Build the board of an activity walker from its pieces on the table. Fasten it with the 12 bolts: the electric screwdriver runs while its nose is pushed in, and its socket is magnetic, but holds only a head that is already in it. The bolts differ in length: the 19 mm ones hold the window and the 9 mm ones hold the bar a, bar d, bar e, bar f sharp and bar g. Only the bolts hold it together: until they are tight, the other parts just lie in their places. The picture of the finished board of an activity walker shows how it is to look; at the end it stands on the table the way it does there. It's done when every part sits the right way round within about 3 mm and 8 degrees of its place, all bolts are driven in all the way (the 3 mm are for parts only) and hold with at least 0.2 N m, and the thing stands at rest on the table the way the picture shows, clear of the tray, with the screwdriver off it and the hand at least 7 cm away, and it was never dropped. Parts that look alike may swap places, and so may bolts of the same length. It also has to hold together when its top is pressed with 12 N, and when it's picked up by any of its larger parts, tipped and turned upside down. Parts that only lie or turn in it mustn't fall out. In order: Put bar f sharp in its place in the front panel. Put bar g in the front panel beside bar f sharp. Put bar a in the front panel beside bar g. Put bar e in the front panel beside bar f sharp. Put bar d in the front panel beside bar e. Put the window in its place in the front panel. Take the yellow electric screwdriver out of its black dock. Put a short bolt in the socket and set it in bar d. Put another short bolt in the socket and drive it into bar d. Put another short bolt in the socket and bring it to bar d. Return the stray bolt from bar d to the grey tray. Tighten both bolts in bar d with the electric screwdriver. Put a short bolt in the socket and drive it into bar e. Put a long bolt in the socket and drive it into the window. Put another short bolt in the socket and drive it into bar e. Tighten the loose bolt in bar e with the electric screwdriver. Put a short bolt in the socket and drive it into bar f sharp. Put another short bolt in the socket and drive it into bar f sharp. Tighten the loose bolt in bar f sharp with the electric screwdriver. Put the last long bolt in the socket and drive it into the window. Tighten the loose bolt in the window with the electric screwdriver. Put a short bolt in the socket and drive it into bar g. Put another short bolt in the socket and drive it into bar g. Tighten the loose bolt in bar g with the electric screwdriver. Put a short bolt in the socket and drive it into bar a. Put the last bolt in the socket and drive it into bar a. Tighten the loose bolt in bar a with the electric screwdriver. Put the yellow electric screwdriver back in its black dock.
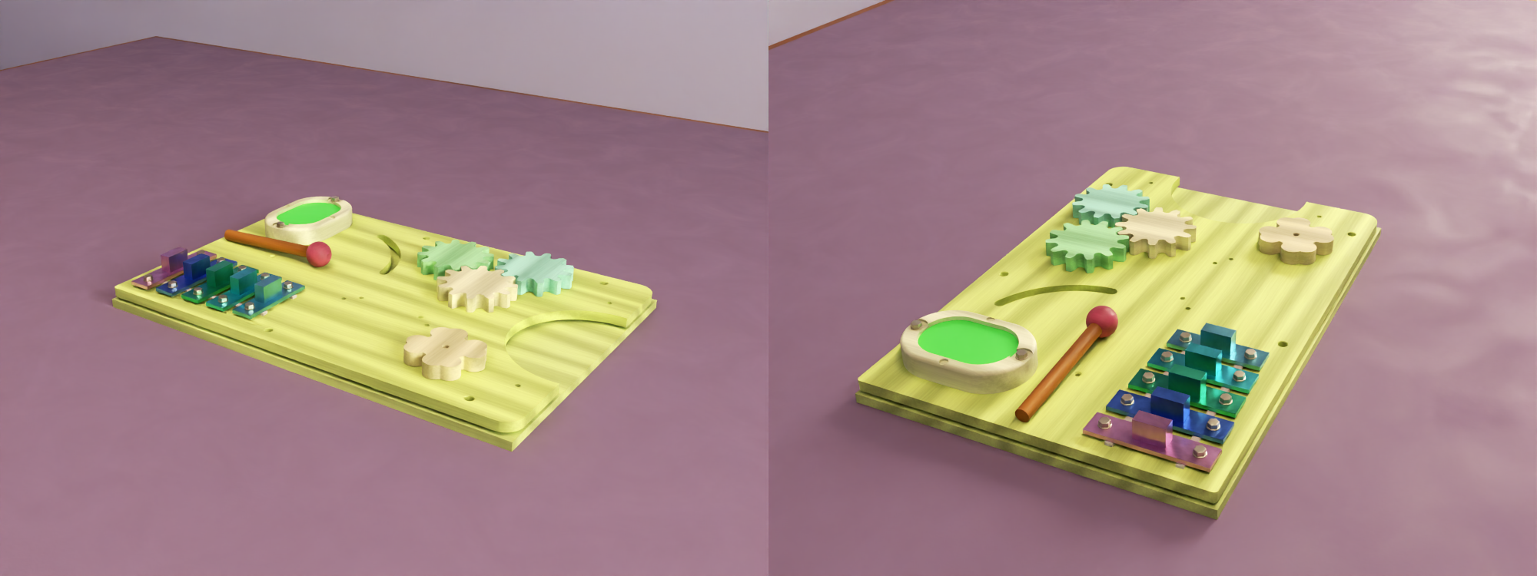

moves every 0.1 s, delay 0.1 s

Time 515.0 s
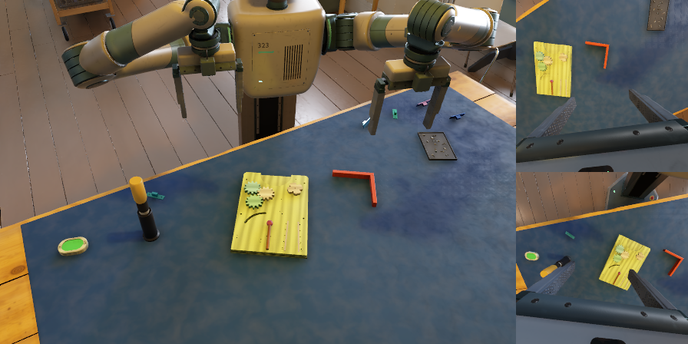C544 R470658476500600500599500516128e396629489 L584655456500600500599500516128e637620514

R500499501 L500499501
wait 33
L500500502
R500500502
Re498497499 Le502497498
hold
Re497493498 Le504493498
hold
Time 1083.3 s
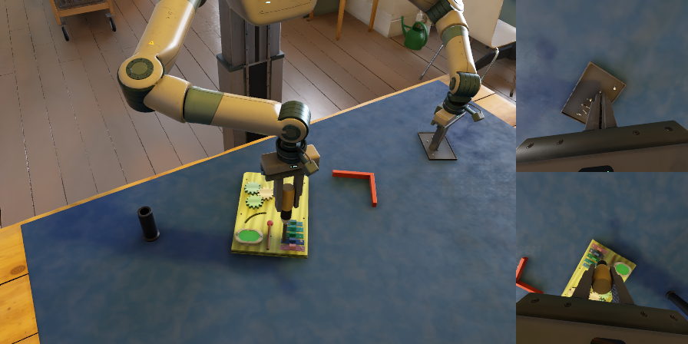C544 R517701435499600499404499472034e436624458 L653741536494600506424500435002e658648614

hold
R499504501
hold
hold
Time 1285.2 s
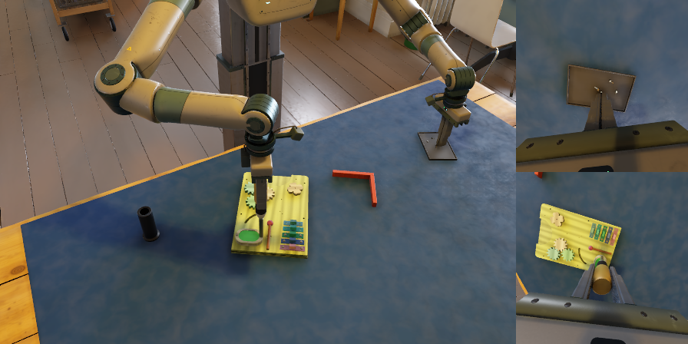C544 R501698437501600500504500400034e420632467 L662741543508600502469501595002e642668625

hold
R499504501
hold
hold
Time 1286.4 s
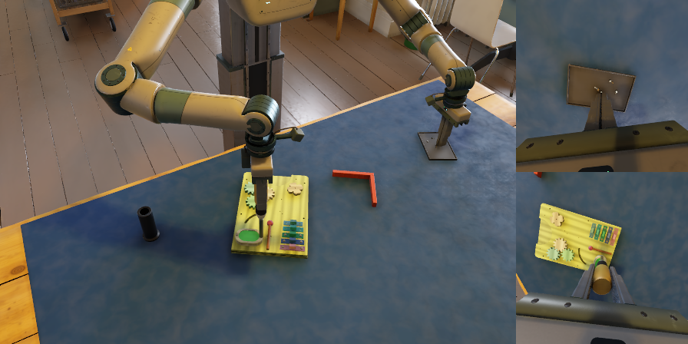C544 R501699437501600500504500400034e420632467 L662741543508600502469501595002e642668625

hold
hold
hold
hold
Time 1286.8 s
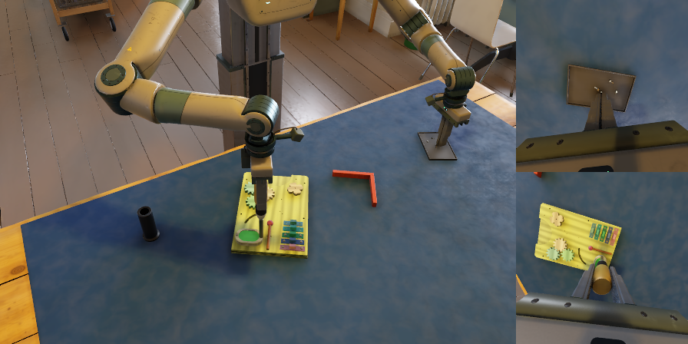C544 R501699437501600500504499400034e420632467 L662741543508600502469501595002e642668625

hold
hold
R499504500
hold
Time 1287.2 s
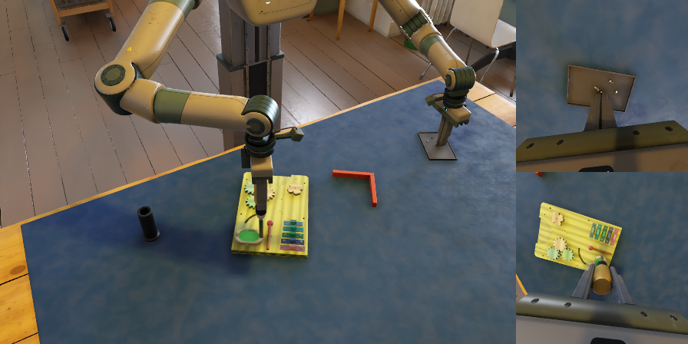C544 R501699437501600500505499400034e420632467 L662741543508600502469501595002e642668625

hold
hold
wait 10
Re502506502
hold
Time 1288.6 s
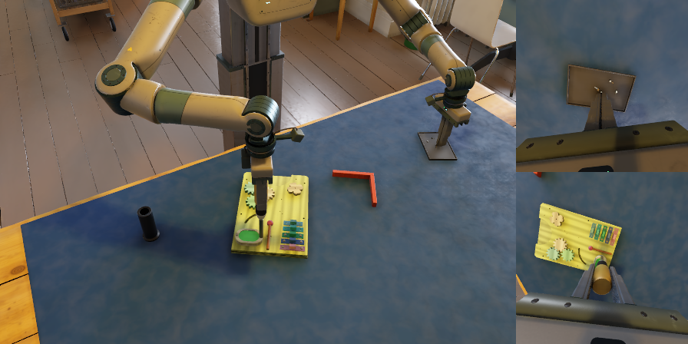C544 R501699437501600500504500400034e420632467 L662741543508600502469501595002e642668625

hold
hold
hold
hold
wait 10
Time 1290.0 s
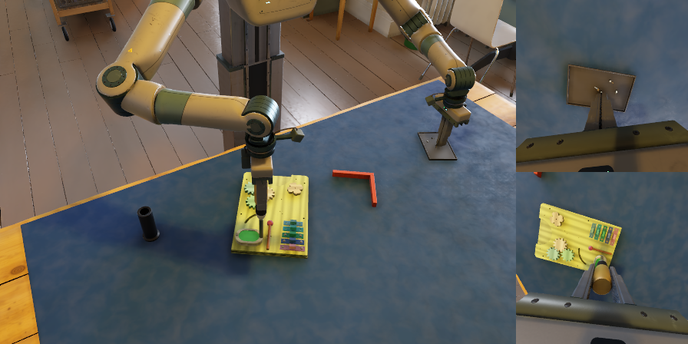C544 R501699437501600500504500400034e421633467 L662741543508600502469501595002e642668625

hold
hold
hold
hold
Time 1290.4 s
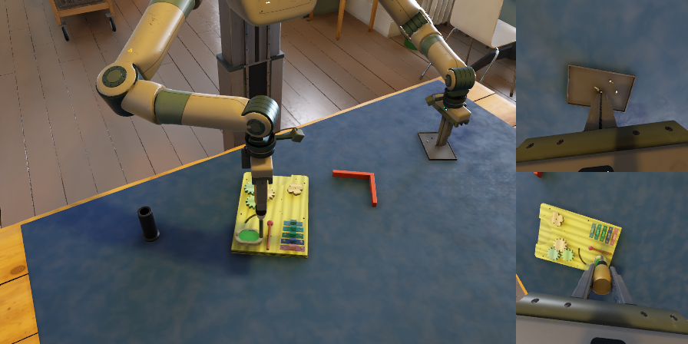C544 R501699437501600500504500400034e421633467 L662741543508600502469501595002e642668625

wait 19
R498503501500500499500
R496501500500500498500
R494499499501500496500
R491498498502500494500
R488499497503500492500
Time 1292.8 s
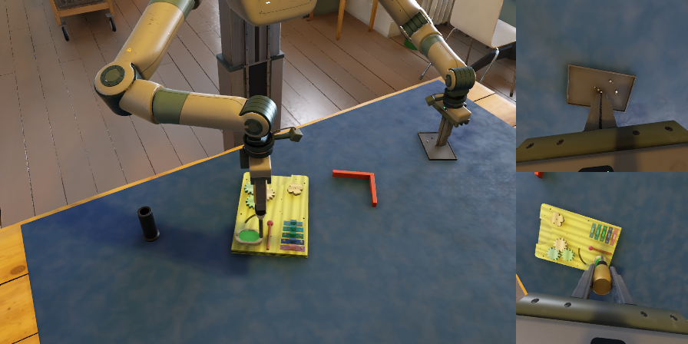C544 R500699436503600500504500400034e419633468 L662741542508600502469500595002e642668625

R485500496503500489500
R483501496504500488500
R482503496504500487500
R482504496504500487500
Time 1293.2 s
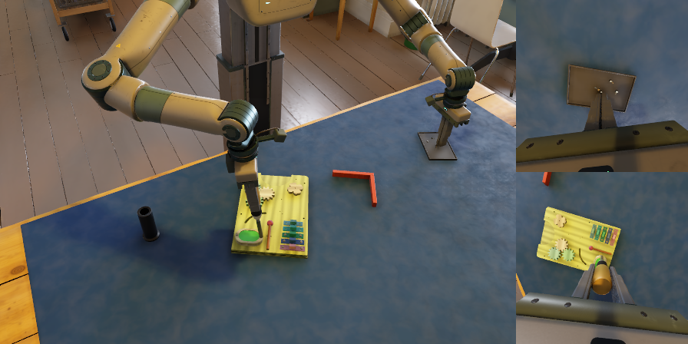C544 R496699435514599504504504400034e411631472 L661741542508600502469500595002e642668625

R482504495504500487500
R482505495505500487500
R483506495505500487500
R484507495504500488500
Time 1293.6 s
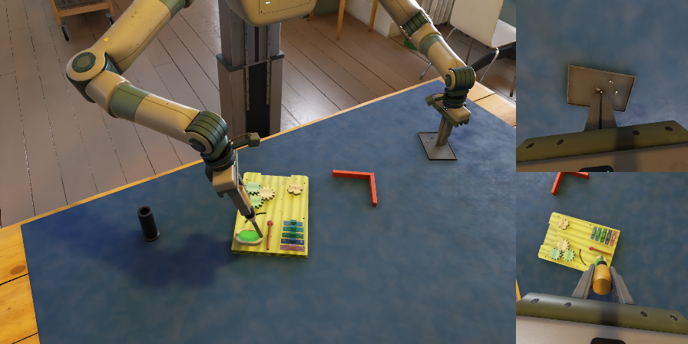C544 R490700433530595509505508400034e401629477 L661741542508600502469501595002e642668625

R486506496503500489500
R488504497503500492500
R492502498502500494500
R495498499
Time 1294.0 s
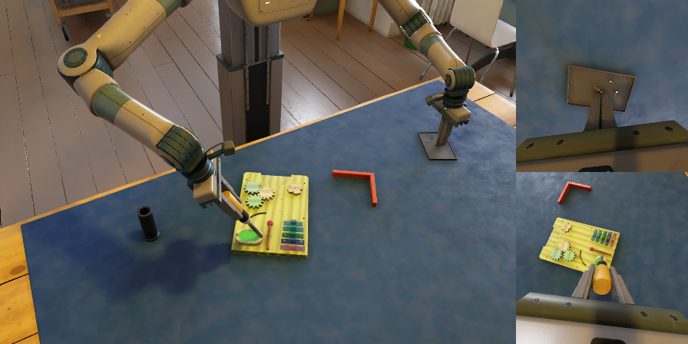C544 R486702431543589514507512401034e396629481 L661741542509600502469501595002e642668625

R497493501
R498488502
R500483503
R506481508 L500497501
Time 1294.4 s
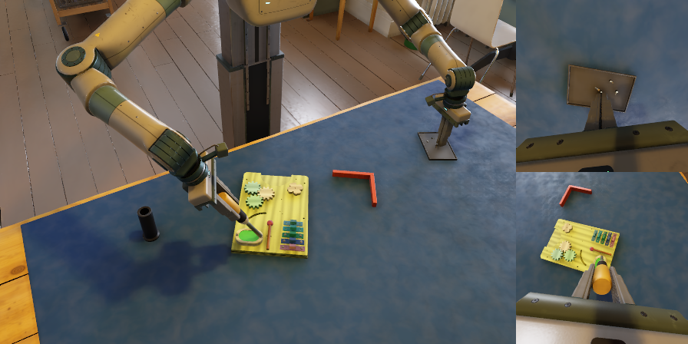C544 R484701431545588515507513401034e395628482 L661741542509600502469500595002e642668625

R516479516 L500492501
R529480527500500501500 L494484498499500502500
R540483537 L483476493498500505500
R548488543499500502500 L468475486497500510500
